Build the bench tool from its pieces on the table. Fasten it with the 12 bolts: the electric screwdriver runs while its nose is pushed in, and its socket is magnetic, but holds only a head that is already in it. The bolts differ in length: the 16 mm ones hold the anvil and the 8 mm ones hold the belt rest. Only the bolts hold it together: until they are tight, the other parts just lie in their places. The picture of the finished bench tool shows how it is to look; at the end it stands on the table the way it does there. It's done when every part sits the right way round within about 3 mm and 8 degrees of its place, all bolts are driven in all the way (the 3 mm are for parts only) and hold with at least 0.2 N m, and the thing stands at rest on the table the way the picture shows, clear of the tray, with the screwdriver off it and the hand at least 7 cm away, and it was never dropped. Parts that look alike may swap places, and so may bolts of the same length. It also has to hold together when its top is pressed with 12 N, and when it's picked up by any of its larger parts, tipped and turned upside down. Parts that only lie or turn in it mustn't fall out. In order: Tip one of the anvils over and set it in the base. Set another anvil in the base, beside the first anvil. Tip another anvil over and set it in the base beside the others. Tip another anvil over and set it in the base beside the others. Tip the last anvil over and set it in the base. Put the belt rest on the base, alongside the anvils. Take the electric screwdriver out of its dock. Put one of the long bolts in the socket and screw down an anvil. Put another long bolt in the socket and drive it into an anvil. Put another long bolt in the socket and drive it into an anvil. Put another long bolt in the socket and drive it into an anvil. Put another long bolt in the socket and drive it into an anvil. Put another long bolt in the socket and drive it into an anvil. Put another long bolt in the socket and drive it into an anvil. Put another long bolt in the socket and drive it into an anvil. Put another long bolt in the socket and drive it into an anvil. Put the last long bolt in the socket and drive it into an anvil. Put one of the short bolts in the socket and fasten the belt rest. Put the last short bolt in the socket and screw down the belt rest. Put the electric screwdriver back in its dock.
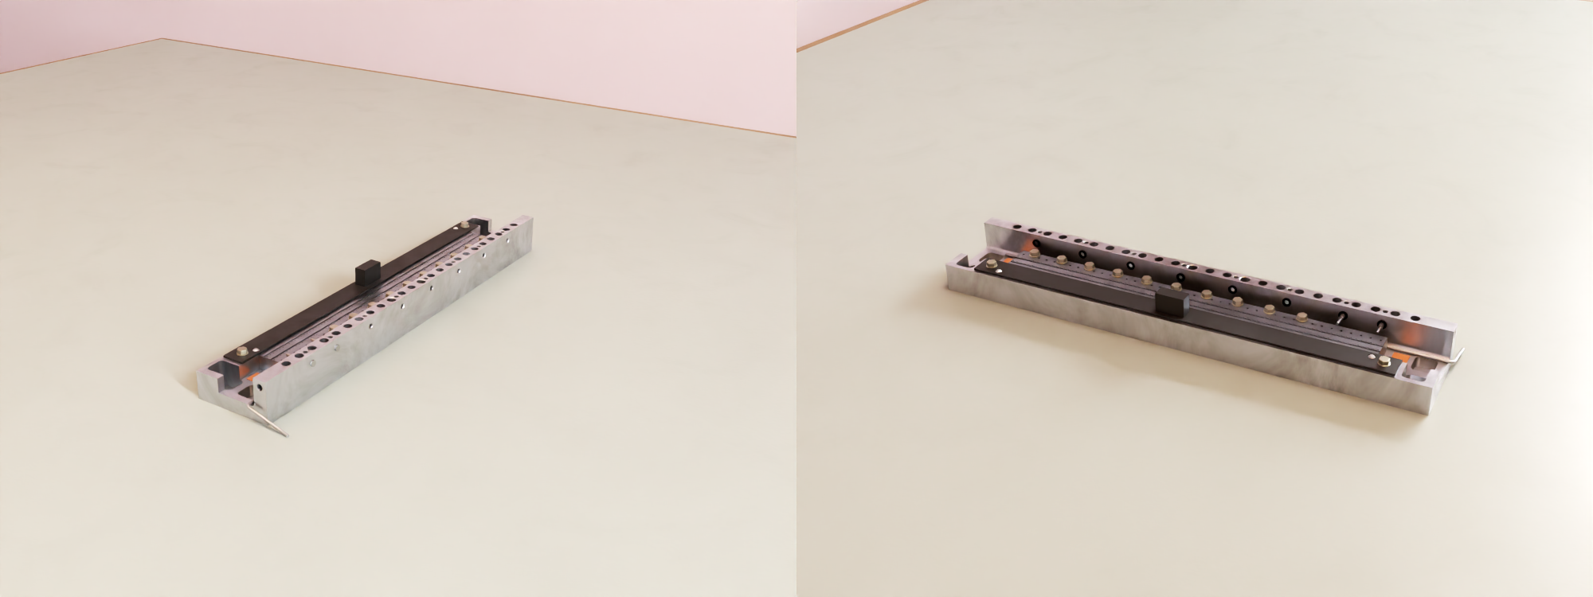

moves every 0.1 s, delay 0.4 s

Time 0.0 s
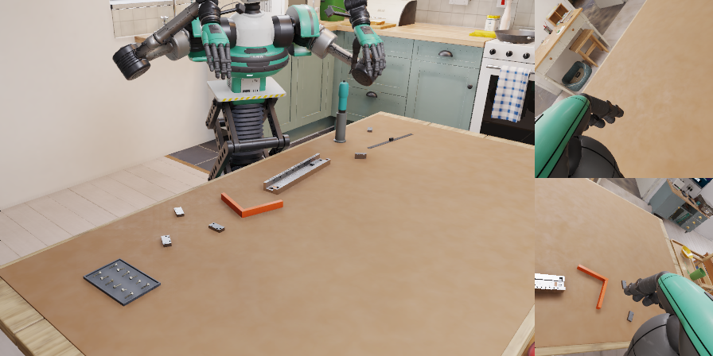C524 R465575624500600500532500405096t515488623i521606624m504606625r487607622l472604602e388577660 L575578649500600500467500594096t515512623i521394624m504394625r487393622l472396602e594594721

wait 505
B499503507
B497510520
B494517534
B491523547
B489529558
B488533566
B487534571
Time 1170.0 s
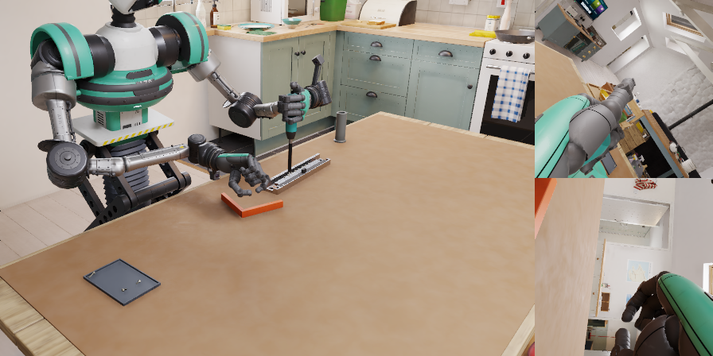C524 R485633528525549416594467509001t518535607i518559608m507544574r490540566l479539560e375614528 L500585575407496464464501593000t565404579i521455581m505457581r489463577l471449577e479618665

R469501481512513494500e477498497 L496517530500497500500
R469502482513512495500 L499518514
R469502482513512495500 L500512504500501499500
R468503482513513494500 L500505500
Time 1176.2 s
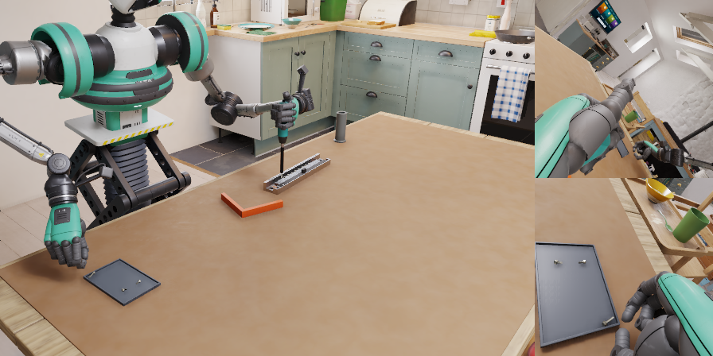C524 R398652481516599502516500401001t518535607i518559608m507544574r490540566l479539560e317557517 L497596596410496456456500590000t565404579i521455581m505457581r489463577l471449577e463622685

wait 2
L499500501
L498501501
L498502501
L499503501
L500503500
L500502500
L500502500
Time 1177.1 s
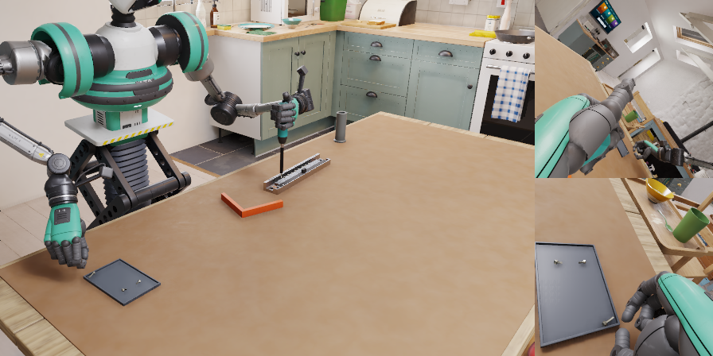C524 R398652481516599502516500401001t518535607i518559608m507544574r490540566l479539560e317557517 L497597596410496456456500590000t565404579i521455581m505457581r489463577l471449577e463622685

L500502500
L500503500
L499503500
L499503500
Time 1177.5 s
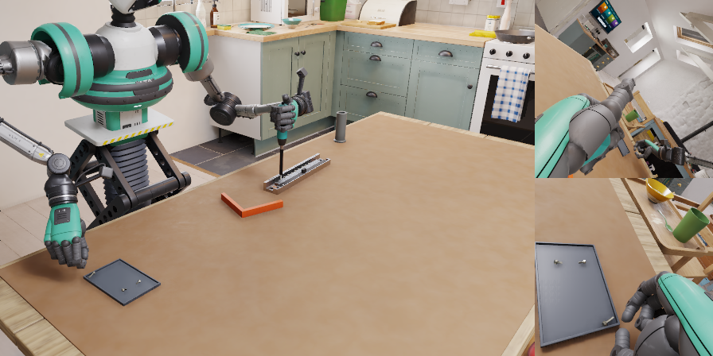C524 R398652481516599502516500401001t518535607i518559608m507544574r490540566l479539560e317557517 L497599596410496456456500590000t565404579i521455581m505457581r489463577l471449577e462623685

L499502500
L499503500
L500503500
L500499500
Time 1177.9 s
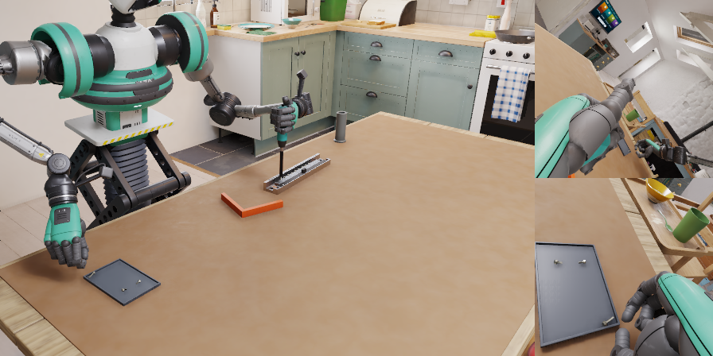C524 R398652481516599502516500401001t518535607i518559608m507544574r490540566l479539560e317557517 L497600596410496456456501590000t565404579i521455581m505457581r489463577l471449577e462623685

hold
hold
hold
hold
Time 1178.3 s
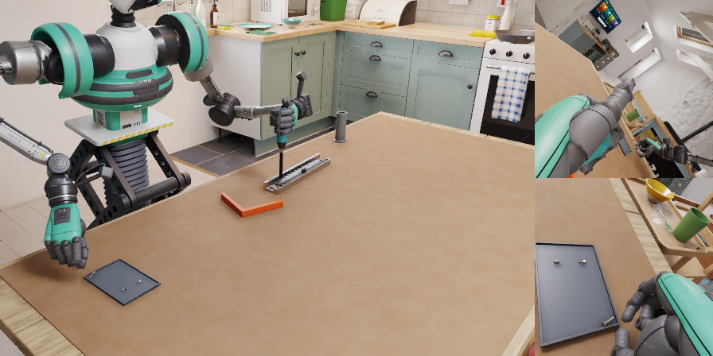C524 R398652481516599502516500401001t518535607i518559608m507544574r490540566l479539560e317557517 L497601596410497456456501590000t565404579i521455581m505457581r489463577l471449577e462623685

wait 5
L500500500
L500502500
L499504500
L500504500
L500504500
hold
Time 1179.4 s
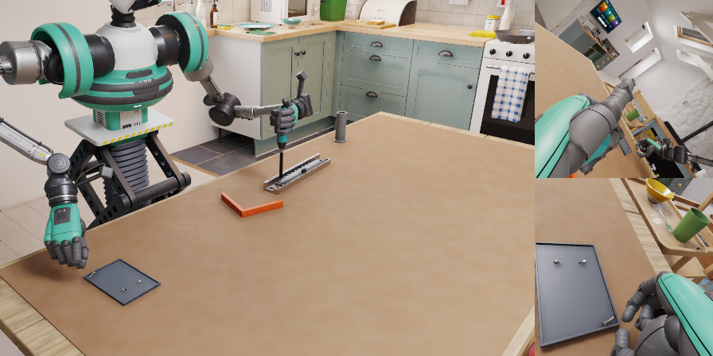C524 R398652481516599502516500401001t518535607i518559608m507544574r490540566l479539560e317557517 L497601596410497456456501590000t565404579i521455581m505457581r489463577l471449577e462623685

hold
L501503500
L501504500
hold
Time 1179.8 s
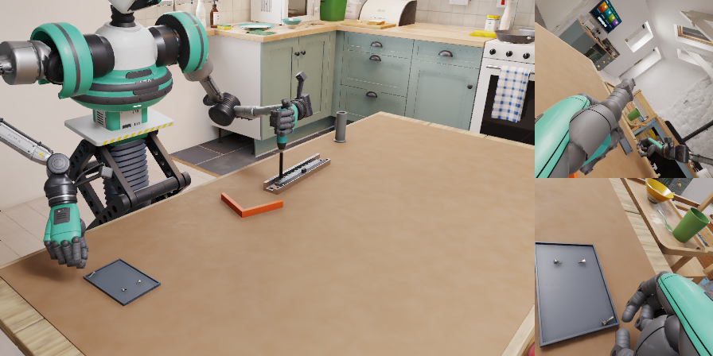C524 R398652481516599502516500401001t518535607i518559608m507544574r490540566l479539560e317557517 L496602596410498456456501590000t565404579i521455581m505457581r489463577l471449577e461623685

hold
L500504500
hold
hold
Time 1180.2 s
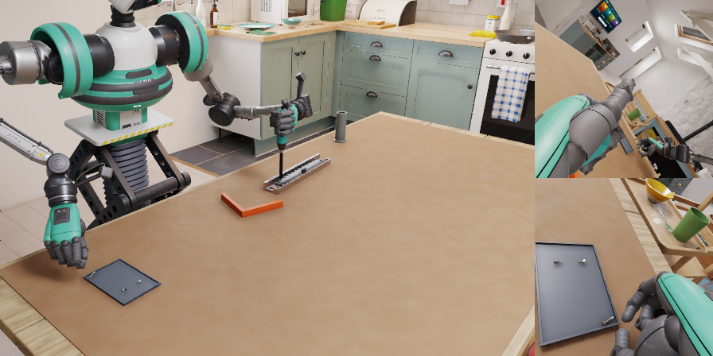C524 R398652481516599502516500401001t518535607i518559608m507544574r490540566l479539560e317557517 L496602596410498456456501590000t565404579i521455581m505457581r489463577l471449577e462623685

L501504500
hold
hold
hold
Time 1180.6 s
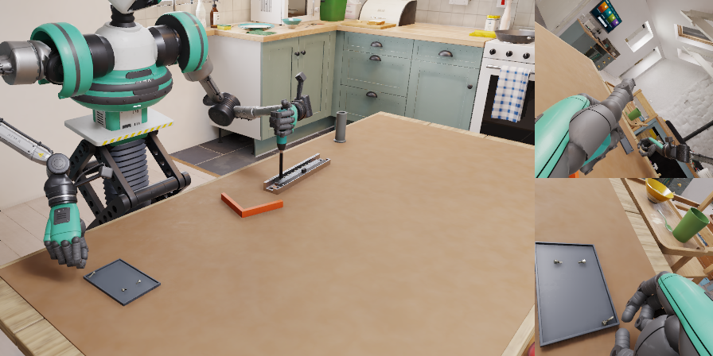C524 R398652481516599502516500401001t518535607i518559608m507544574r490540566l479539560e317557517 L496602596410498456456501590000t565404579i521455581m505457581r489463577l471449577e461623685

L501504500
hold
hold
hold
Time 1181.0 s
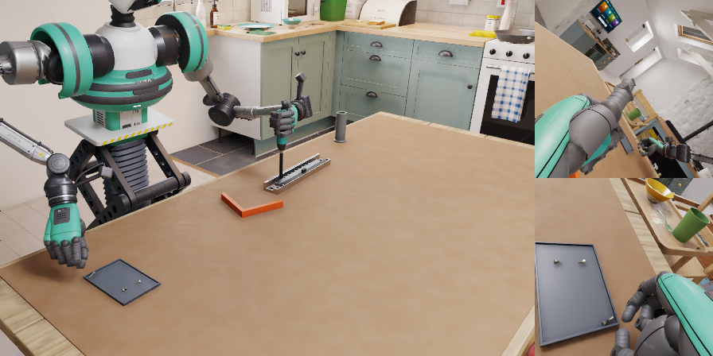C524 R398652481516599502516500401001t518535607i518559608m507544574r490540566l479539560e317557517 L496602596410498456456501590000t565404579i521455581m505457581r489463577l471449577e461623685

L500504500
hold
L501504500
hold
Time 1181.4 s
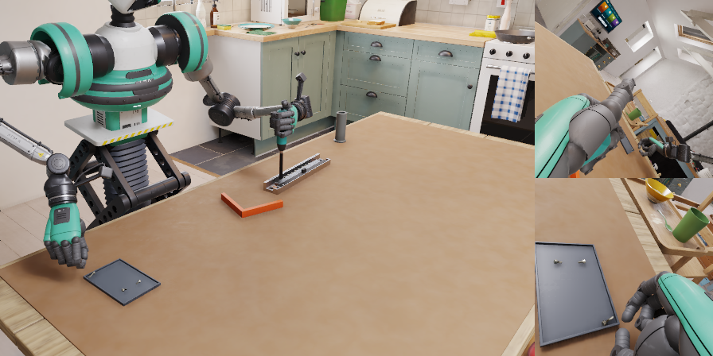C524 R398652481516599502516500401001t518535607i518559608m507544574r490540566l479539560e317557517 L496603596410498456456501590000t565404579i521455581m505457581r489463577l471449577e461623685

L501504501
hold
L501504500
hold
